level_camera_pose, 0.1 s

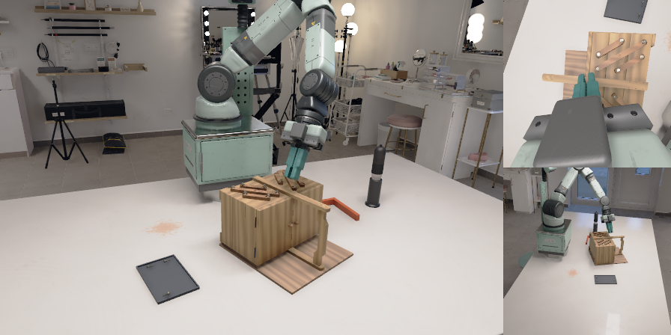R 103 333 842, -29 85 -44, -83 0 56, 6. Camera 549, 1 35 94, 100 -2 0
R526583460471585456417500556006

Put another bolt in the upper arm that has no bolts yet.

R526583461472585456416500554000
